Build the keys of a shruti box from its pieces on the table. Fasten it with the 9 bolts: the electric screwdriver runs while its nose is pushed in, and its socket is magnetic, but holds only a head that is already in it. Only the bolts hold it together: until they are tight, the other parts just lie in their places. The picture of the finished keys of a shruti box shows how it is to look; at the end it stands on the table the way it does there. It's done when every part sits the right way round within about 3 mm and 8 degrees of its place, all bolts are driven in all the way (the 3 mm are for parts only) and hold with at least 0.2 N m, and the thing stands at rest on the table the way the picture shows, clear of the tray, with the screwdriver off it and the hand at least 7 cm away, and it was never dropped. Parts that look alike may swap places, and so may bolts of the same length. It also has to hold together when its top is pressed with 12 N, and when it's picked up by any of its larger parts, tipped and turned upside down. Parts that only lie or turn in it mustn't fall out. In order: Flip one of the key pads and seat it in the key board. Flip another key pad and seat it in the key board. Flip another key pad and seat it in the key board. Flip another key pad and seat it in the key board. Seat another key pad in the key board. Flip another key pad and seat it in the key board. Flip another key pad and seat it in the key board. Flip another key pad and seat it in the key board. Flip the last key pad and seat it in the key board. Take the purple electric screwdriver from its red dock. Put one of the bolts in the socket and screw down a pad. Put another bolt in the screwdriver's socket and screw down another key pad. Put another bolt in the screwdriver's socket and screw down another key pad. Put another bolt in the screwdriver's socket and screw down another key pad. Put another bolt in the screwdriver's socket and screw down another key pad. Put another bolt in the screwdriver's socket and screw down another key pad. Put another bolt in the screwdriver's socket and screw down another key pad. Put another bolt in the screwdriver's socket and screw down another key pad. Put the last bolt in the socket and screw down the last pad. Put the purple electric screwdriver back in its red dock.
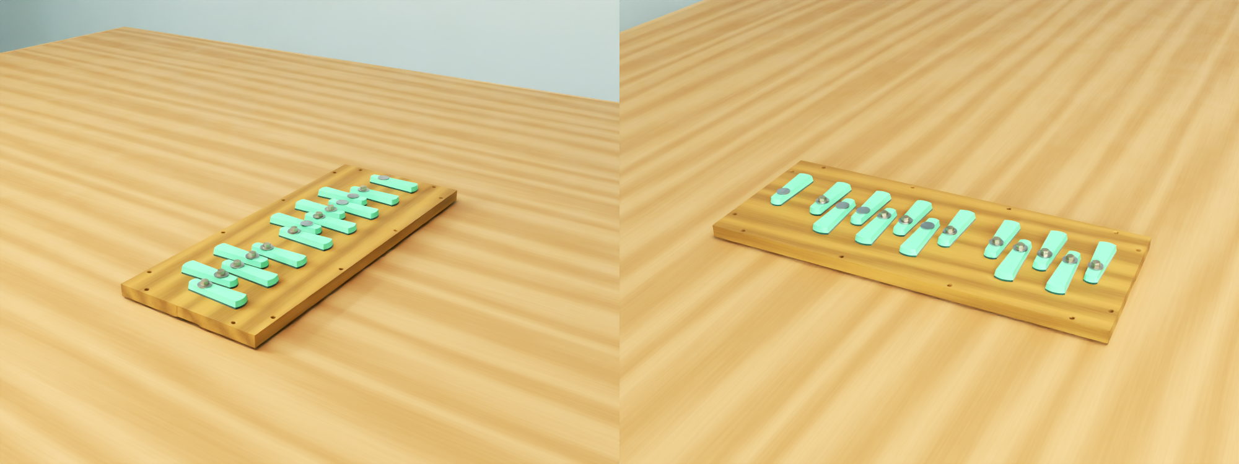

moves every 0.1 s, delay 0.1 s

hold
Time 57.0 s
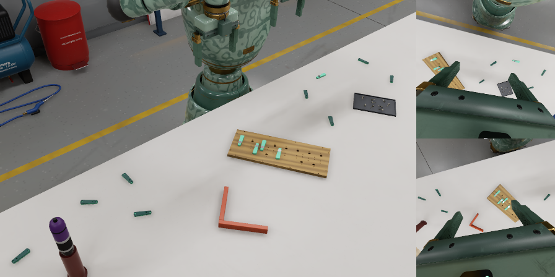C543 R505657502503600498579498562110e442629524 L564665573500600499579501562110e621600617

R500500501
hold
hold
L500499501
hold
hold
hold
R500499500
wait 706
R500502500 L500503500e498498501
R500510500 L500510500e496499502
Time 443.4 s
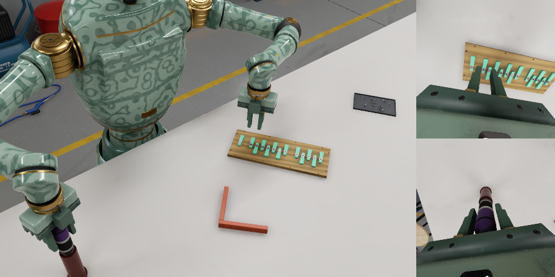C543 R421699380503600499553499585033e367657426 L537719501498600498595501470021e566672567

R500499501500500500490
R500499501500500500490
hold
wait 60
R500498500 L501500499
R500495500 L503500496499501501500
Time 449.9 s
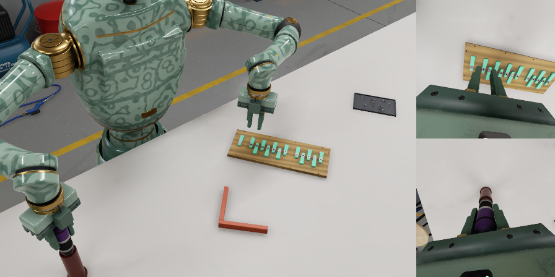C543 R421699380503600500553499585033e367657426 L538720501498600498595501470021e566672567

R501490500 L507499489498502501487
R500483500 L512499481498503501500
R500477500 L516499476498504501500
R500473500 L517499474497504501500
R500471501 L515499478497504500500
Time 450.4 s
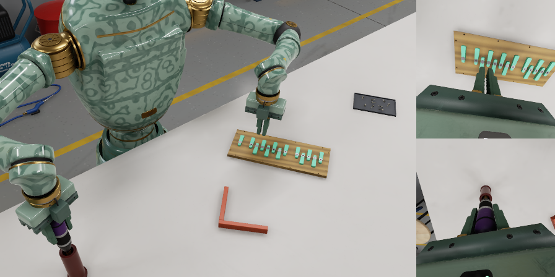C543 R421692380503600500553498585033e368655426 L544719492496600496594502465006e565673563

R500471501 L511499484498503500500
R500472501 L506499491
R500473500
R500473501
R499473501
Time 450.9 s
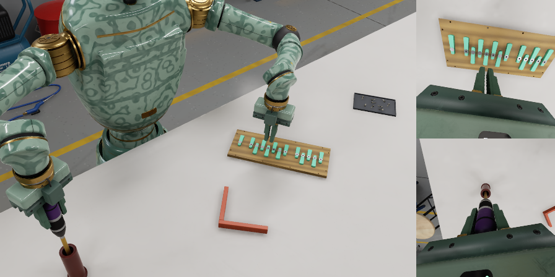C543 R421678380503600500553498585033e370648425 L548719485495600494593502462006e564674558

R499476501e503482502
R499479500 Le501504500
R500482500e502484502
R500487500 L500500500
R500488501
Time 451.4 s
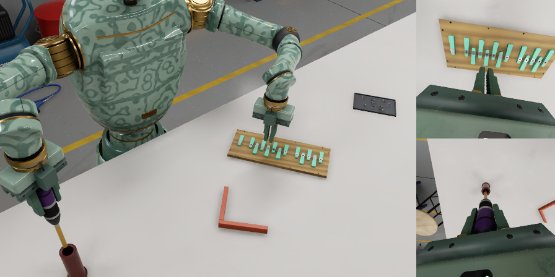C543 R422667380503600500553498585033e373638426 L548719485495600494593502462006e564675558

R499493502e499493502
hold
hold
hold
hold
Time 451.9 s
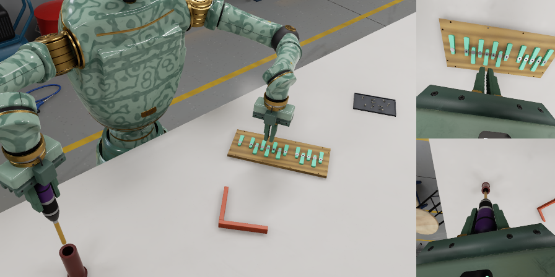C543 R421666380503600500553499585033e372636427 L548719485495600494593502462006e564674558

hold
hold
B500502500
B500507500
B500515500
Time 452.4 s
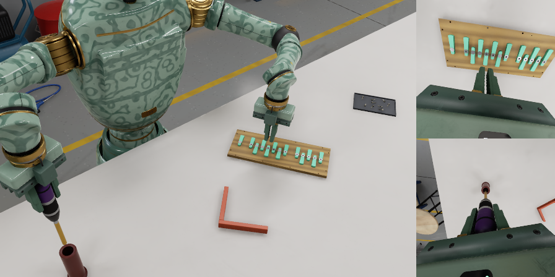C543 R422666380504600500553498585033e373636427 L548719486496600494593502462006e565674559

L501500502499500500500 B500524500
B500533500
B500540500
B500547500
B500553500
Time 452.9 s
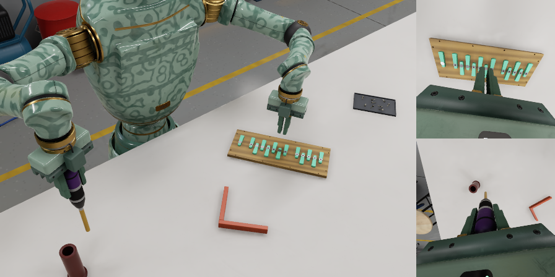C543 R436666392503600500553498585033e388636439 L563719497496600493593501462006e579674571

B500558500
B500563500
B500567500
B500569500
B500570500
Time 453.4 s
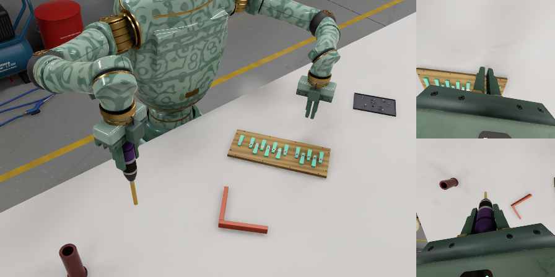C543 R463665413503600500553498585033e414636459 L589719518496600493593501462006e605674592

B500571500
B500570500
B500568500
L499499500 B500566500
B500562500
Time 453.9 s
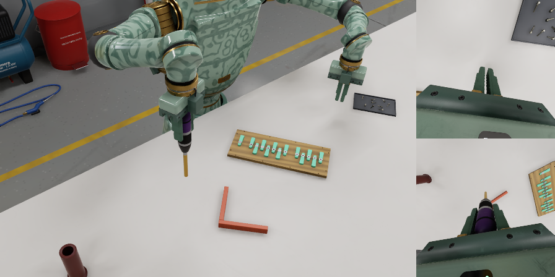C543 R492665435503600500553499585033e443636482 L618719541496600493593501462006e634674614

B500557500
B500551500
B500544500
B500537500
B500529500
